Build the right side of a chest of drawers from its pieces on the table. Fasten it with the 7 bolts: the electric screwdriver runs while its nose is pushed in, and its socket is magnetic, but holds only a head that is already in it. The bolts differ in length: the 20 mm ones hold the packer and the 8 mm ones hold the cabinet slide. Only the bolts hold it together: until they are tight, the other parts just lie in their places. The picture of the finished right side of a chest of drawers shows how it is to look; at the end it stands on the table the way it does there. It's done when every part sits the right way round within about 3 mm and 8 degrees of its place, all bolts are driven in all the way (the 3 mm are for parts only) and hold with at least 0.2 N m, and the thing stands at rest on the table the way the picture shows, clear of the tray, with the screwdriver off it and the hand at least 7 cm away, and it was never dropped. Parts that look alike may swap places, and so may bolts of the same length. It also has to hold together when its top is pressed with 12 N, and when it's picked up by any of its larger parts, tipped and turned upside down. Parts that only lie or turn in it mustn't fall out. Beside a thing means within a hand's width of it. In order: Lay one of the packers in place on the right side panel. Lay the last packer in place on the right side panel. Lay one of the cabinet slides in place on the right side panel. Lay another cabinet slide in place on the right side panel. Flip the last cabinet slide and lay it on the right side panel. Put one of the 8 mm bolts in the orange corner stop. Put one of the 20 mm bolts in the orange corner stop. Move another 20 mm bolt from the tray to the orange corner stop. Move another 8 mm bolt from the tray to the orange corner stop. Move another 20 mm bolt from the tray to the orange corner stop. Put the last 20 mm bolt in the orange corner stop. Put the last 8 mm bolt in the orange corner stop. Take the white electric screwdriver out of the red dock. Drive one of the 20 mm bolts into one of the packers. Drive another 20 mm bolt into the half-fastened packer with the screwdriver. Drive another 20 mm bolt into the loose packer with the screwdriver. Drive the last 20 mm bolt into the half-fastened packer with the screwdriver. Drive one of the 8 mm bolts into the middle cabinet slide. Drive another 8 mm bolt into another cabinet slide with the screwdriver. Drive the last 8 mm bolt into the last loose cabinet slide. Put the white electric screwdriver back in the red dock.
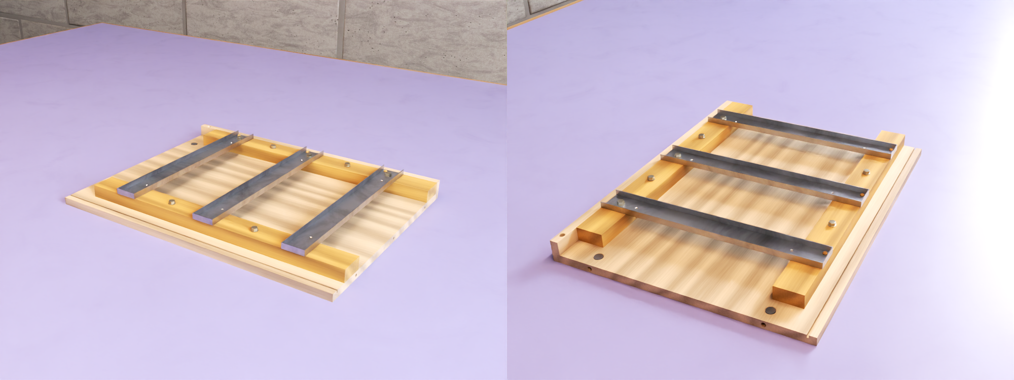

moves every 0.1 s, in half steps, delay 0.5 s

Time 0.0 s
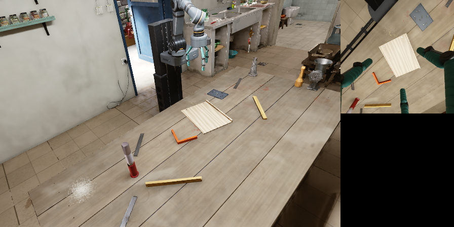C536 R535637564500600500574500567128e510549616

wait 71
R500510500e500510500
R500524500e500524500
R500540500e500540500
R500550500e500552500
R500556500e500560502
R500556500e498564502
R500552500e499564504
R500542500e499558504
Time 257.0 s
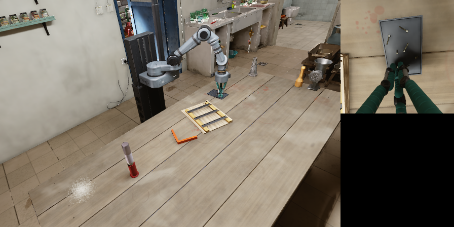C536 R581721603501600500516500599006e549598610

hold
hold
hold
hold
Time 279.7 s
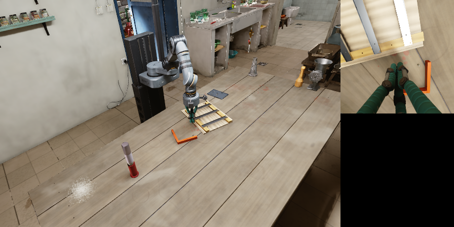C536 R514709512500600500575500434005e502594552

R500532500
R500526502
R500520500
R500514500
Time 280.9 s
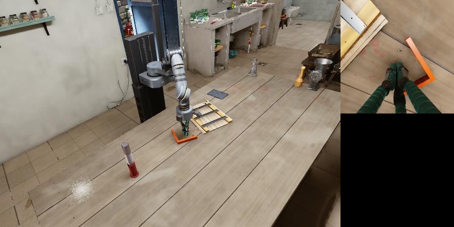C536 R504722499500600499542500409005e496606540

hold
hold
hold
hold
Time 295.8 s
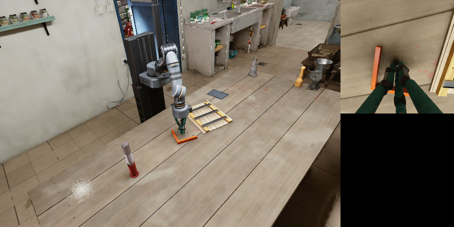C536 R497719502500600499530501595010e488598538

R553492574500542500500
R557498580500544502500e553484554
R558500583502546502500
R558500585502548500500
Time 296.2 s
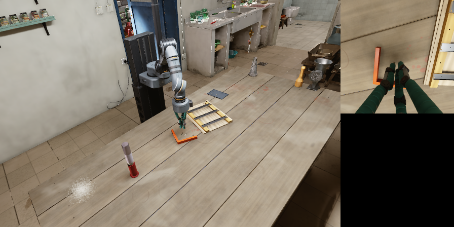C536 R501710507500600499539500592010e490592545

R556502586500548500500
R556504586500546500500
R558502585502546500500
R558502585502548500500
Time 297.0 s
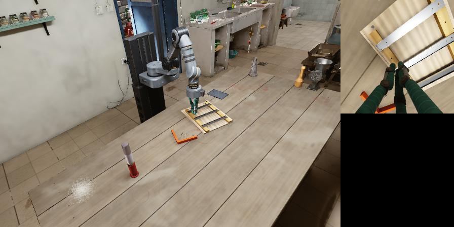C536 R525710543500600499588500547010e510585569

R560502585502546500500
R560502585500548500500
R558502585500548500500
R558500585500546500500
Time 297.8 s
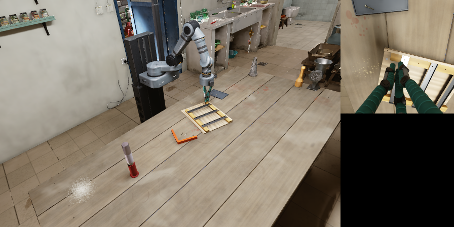C536 R551710580500600499597500477010e528585598

R546502568500536498500
R536500551502528498500
R521500530502518498500
R511500512
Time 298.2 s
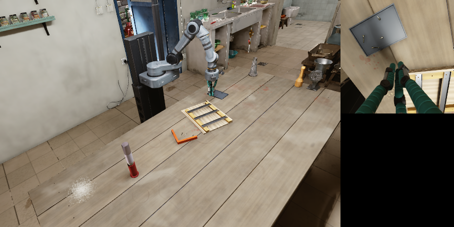C536 R564710599499600500583500445010e535587612

R503500503500502500500
hold
hold
hold
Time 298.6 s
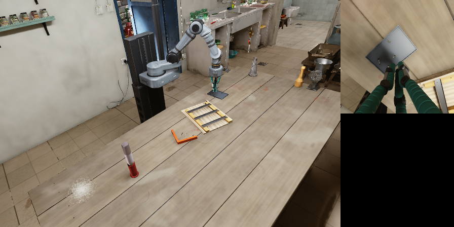C536 R572710610500600500569500428010e539589621

hold
hold
R500500500500500500504
R502502500500502500500
R504506499500506500500
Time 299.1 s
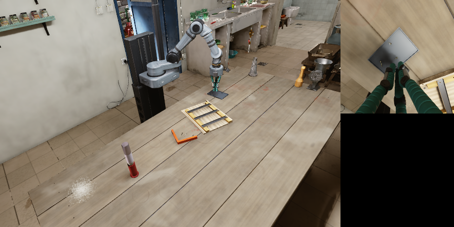C536 R572710611500600500569500427010e539589621

R508514500500514500500
R515522503502522498500
R515526503502520498500
R508528500500512500500
R504526501
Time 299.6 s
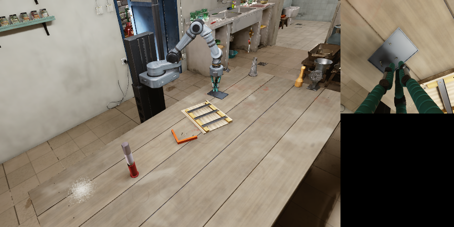C536 R572711611500600500567500426014e540589621

R502524502
R500520502
R500514500
R500508500
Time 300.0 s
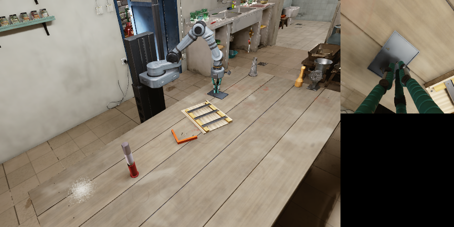C536 R575716611500600500557500418014e544593620

R500506500
hold
hold
R500502500500502500486
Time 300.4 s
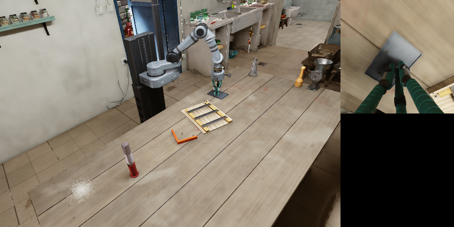C536 R575721611500600500557500418014e546596620

hold
hold
hold
hold
hold
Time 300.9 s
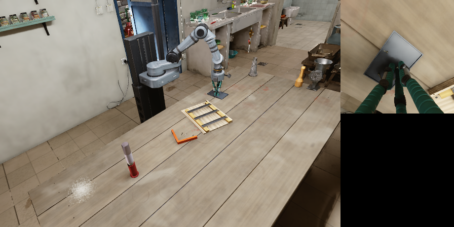C536 R575721611500600500557500418014e546597620

hold
hold
hold
hold
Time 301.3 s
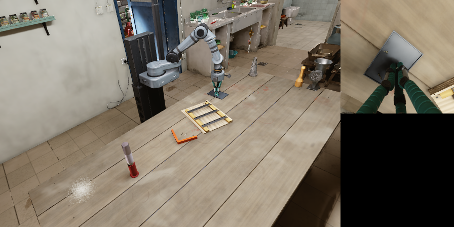C536 R575722611500600500556500417006e546597620

hold
hold
hold
hold
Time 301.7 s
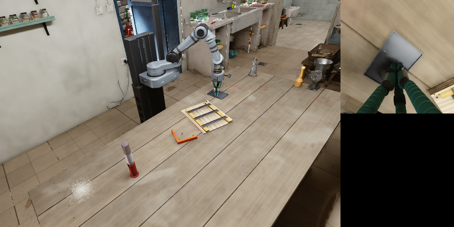C536 R575722611500600500556500417006e546597620

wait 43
R500498500
R500492500
R500486500
R500476498
R500466498
R497460495500496500500
R491458486500492500500
R480466464500484500500
R466478438500474502500
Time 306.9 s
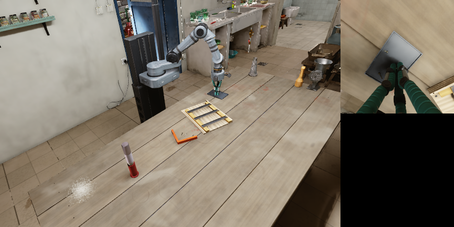C536 R575719611500600500556500417006e545595620

R456490422500466502500
R452498412500462500500
R451502409500460500500
R451502409500460500500
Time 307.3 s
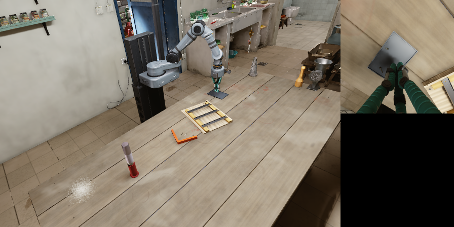C536 R574710609501600500560499420006e539589619

R451502410500460502500
R451500410498460500500
R449500411498460500500
R449500409500460500500
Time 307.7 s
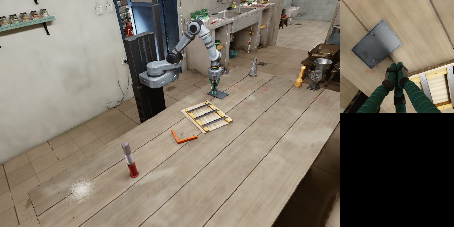C536 R564709591501600500578499438006e533586605

R449502409500460500500
R449502409498458500500
R449502409498458500500
R449502409500460500500
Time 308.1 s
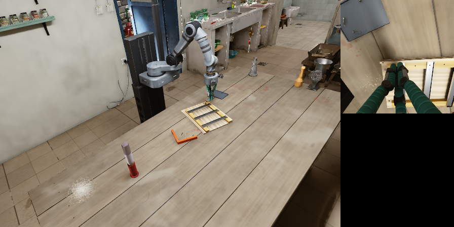C536 R553709572501600500593499464006e527586591

R449502409500460500500
R449500409500460500500
R449500411498460500500
R449500411498460500500
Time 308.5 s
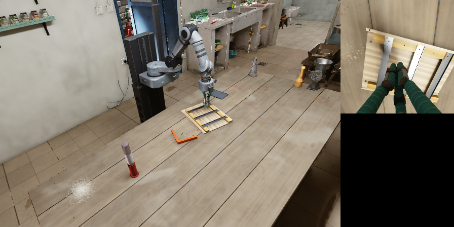C536 R542709552501600500600499495006e519587576

R449502411500460500500
R451502409500460500500
R451502409498460498500
R451502409498460498500
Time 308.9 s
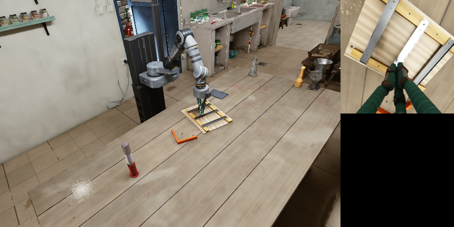C536 R531709532500600501597500525006e511590561

R455504418498462500500
R461510429500468500500
R472522449498476500500
R483532469498486498500
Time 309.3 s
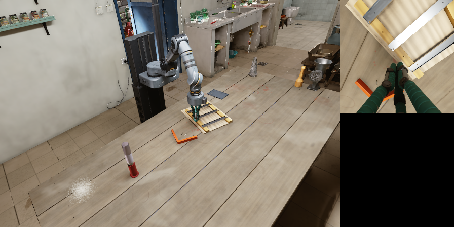C536 R521710515500600501587500549006e504593551

R493534487
R499532496498498500500
R502528500
R502522502
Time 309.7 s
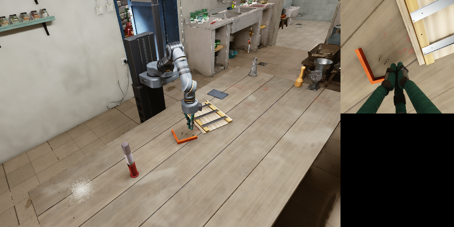C536 R510711495500600501569499573006e495602538

R500516500
R498512500
R500506500
R500502500500500500515
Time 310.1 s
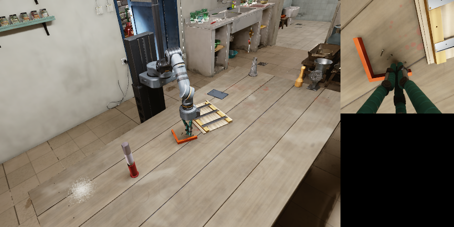C536 R509719493500600500565500576006e495607535

R502500500500500500505
hold
R500500500
hold
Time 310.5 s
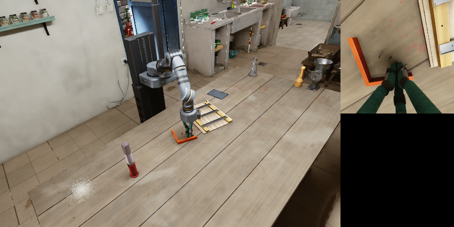C536 R509722493500600500565500576006e496608534

hold
hold
hold
hold
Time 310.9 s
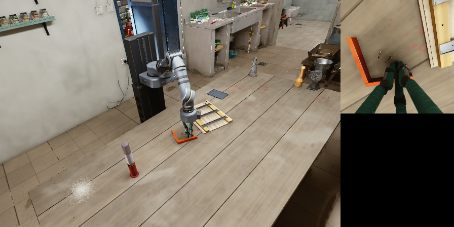C536 R509722493500600500565500576011e496608534

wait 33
R500498500
R500490500
R500484500
R500474500
R500466502
R505458511500502500500
R510458524500504500500
